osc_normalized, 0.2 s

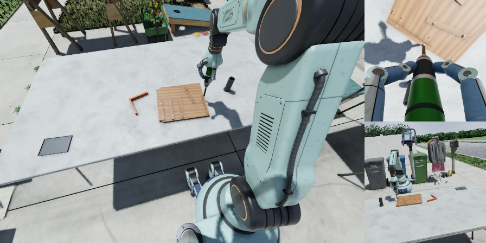R 508 -65 184, 0 1 -100, 100 -2 0, 28, tips 0 -24 146, 18 10 146, -18 11 146. Base. Head -14 62. Camera 41 194 650, 46 -11 -88, -24 -97 0

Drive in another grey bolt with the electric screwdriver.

[0.003, 0.009, -0.041, 0.000, 0.000, 0.000, 0.82, 0.000, 0.000, 0.000, 0.000, 0.000, 0.000, 0.000, 0.000, 0.000, 0.000, 0.000, 0.000, 0.000, 0.000]
